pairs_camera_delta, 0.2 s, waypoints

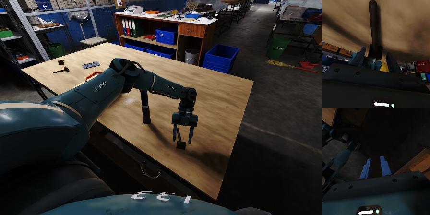R 466 194 241, 0 74 67, 96 -18 20, 24. L 96 148 616, -10 99 13, 98 12 -14, 60. Base. Head 34 42. Camera 561, 0 -74 -67

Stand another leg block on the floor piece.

L: position x=-1 y=+14 z=+2 rotation rx=+0.1 ry=+0.1 rz=+0.0 | base forward=+0 left=+0 turn_left=+0.0
